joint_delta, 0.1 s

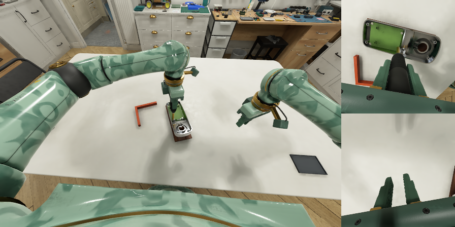R joints 54 56 -47 120 118 -131 75, 421 -281 892, -1 0 -100, -43 90 0, 22. L joints 88 14 -82 91 118 -117 42, 482 15 922, 0 0 -100, -96 -29 0, 30. Torso joints 286. Base. Camera 158 5 1310, 57 4 -82, 7 -100 0

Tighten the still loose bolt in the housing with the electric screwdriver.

R501500500499500499500500 L497500500501494502498484 B500500500
